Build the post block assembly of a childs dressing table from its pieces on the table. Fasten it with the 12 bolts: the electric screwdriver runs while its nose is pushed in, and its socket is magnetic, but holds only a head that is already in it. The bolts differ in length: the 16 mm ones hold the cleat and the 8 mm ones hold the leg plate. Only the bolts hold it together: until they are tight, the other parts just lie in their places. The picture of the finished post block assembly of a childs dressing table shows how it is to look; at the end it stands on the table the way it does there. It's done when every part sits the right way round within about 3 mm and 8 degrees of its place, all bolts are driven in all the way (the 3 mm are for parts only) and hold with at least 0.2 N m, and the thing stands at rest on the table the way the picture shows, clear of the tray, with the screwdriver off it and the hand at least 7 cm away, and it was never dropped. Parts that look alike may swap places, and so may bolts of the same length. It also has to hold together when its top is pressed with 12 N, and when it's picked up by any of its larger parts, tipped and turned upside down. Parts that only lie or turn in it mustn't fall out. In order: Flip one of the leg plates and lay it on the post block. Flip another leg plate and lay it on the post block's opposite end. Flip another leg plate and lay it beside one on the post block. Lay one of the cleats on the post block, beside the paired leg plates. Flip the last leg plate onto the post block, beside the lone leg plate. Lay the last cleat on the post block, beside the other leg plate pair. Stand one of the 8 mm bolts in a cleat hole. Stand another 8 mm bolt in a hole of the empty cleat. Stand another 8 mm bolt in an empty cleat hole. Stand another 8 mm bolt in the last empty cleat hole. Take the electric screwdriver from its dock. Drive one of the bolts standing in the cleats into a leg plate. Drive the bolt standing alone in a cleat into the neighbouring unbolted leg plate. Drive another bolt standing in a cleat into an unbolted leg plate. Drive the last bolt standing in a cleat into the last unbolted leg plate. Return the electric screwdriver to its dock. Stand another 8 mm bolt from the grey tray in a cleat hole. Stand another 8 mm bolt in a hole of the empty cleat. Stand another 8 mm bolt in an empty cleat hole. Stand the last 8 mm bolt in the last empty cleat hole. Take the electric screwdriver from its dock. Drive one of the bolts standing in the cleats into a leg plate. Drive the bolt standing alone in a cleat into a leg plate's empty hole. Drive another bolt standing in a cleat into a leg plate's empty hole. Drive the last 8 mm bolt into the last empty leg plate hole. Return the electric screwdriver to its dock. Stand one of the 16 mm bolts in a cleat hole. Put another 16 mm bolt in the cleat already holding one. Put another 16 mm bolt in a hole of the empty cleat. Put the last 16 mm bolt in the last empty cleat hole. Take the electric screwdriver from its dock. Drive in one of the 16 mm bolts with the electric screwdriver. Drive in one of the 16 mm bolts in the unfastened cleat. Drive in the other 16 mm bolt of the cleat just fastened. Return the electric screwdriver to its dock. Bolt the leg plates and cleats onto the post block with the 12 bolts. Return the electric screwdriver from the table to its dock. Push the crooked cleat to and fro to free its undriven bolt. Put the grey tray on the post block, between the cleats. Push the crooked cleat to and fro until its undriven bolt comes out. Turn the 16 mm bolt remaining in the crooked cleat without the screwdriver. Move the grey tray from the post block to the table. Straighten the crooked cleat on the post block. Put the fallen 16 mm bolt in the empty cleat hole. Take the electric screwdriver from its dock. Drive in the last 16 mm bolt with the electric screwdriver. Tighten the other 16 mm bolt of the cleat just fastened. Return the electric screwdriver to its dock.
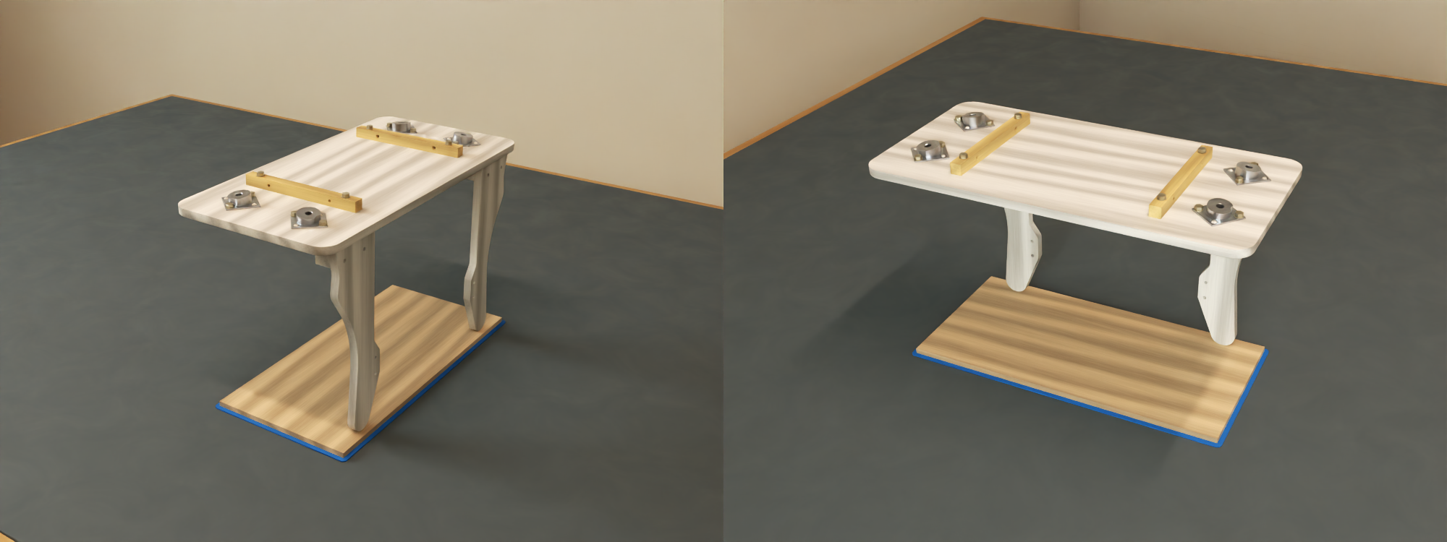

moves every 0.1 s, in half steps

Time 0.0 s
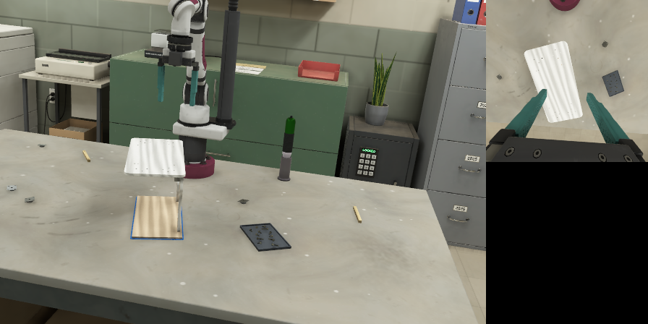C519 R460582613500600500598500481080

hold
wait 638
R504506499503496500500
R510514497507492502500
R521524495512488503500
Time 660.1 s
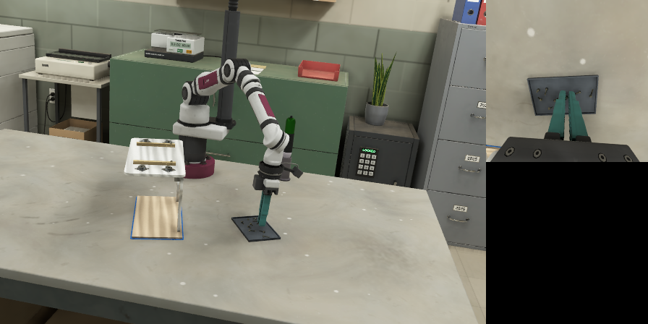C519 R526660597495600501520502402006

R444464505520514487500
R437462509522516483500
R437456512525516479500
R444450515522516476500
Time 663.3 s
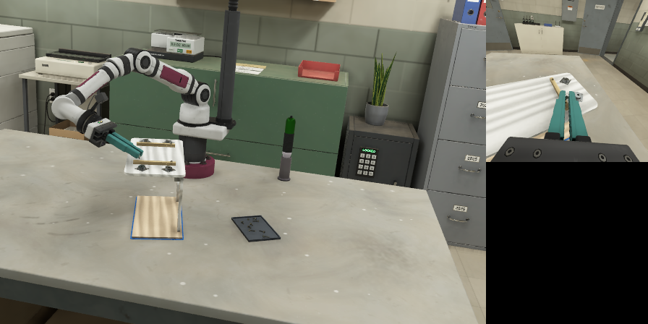C519 R442611582588535467465500406006

hold
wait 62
R498502501
R497506500
R496506498
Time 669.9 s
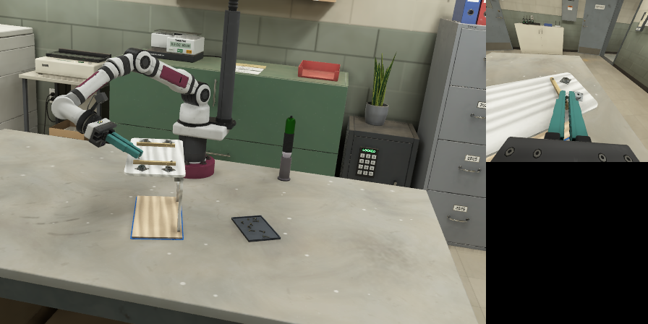C519 R441612582588535467465500406006

R496506498
R497506500
R500506500
R501506502
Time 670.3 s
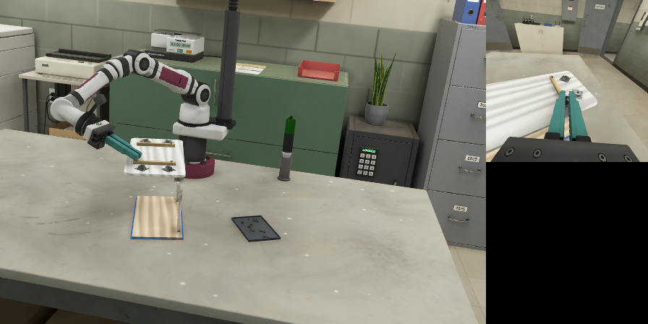C519 R441613582588535467465500406006

hold
hold
R500500500501500502500
hold
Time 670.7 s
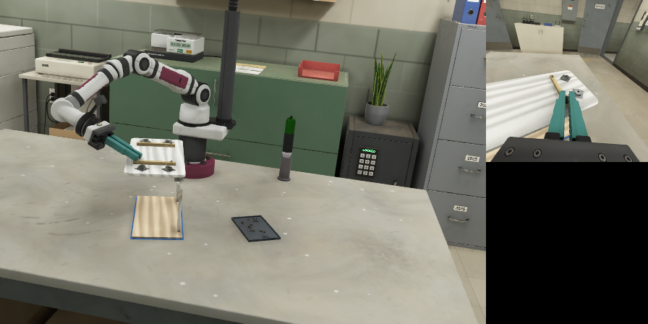C519 R441613582588535467465500406006

hold
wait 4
R500500500500500500515
R500500500500500500507
hold
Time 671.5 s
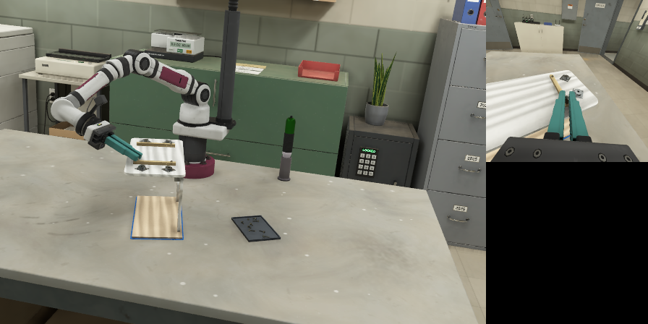C519 R441613582588536467465500406012

hold
hold
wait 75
R500498500
R498492501
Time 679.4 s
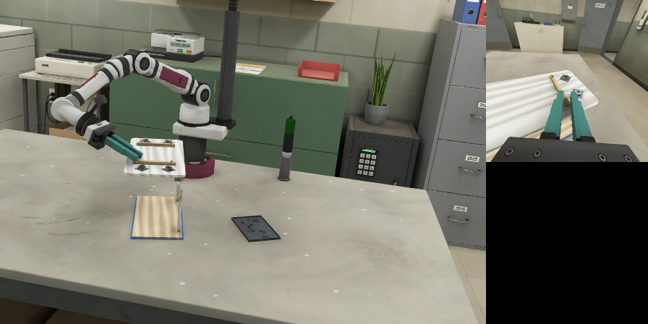C519 R441613582588536467465500406013

R496482501
R494470502498500501500
R500460500497498502500
R509454496495494506500
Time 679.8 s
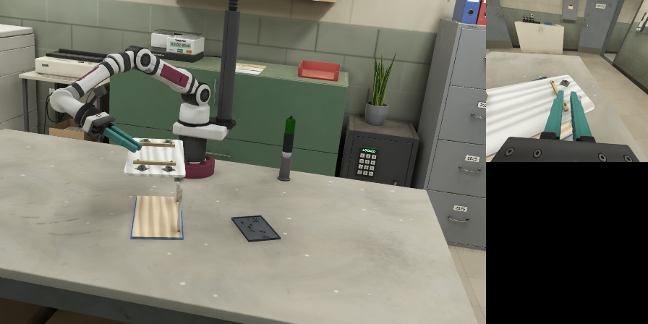C519 R440608582587536467465498406013

R526456491492488513500
R543462488489482518500
R558476484487478522500
R564490485485478524500
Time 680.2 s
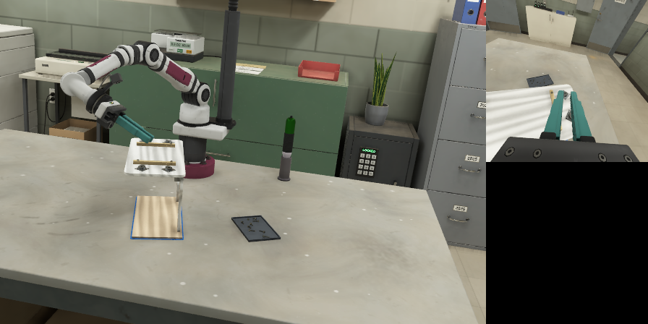C519 R450600580585547476480486403013

R566500488485476526500
R565506494486476525500
R562512496486476525500
R560518498486476525500
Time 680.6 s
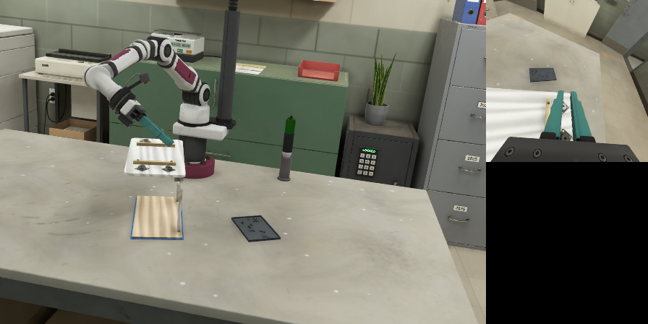C519 R462601578580558484498475403013

R558522502488474524500
R557524503488474524503
R555528507489474526500
R552530509489472526500
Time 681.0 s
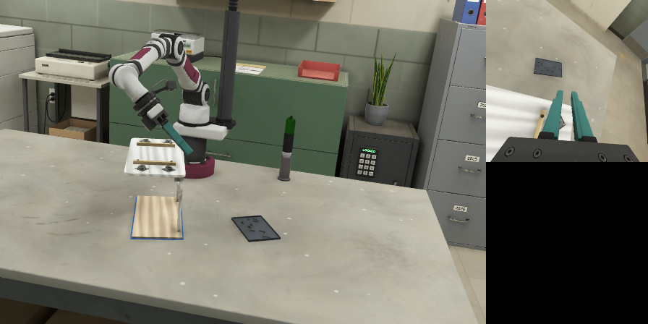C519 R475607580569572493525468409016

R547532513489472523500
R544536515489472523500
R541536515489472523500
R538536517489470523500
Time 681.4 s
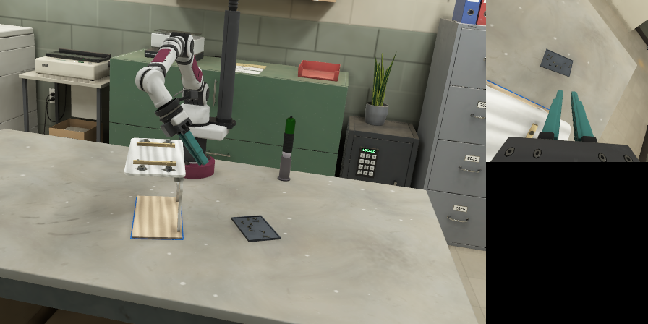C519 R484615583557582500548467419016

R535536521491470522500
R534536522491470522500
R531538522493470520500
R528538521492470519500
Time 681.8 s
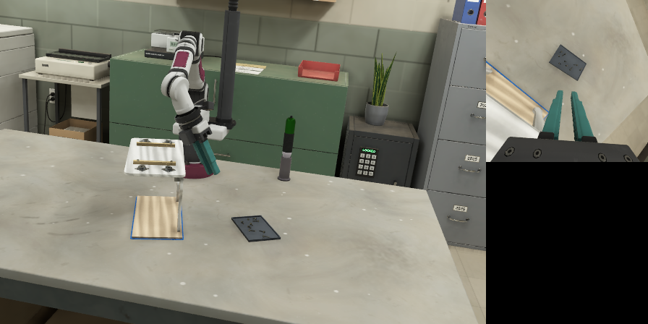C519 R491623587543590506569471434016

R527538523492468519500
R524538522492468519500
R521536522492468519500
R519534523492468519500
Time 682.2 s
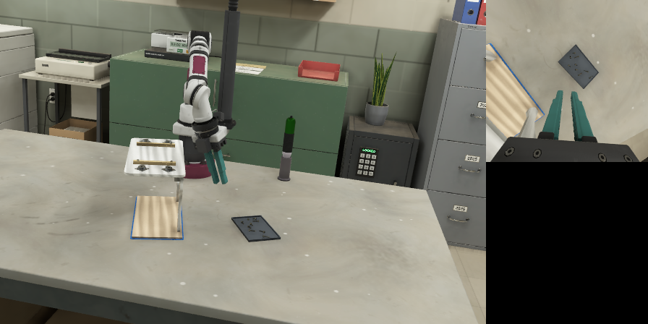C519 R496631592529595508586477455016

R517534522493466518500
R518534521492466516500
R517534520492466516500
R518532517494466515500
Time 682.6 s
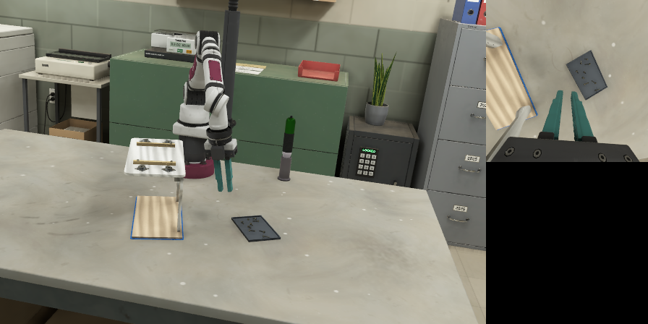C519 R500638596516598508597486479016

R518532517492466513500
R518532517492466513500
R518530517492466513500
R518528517494464512500
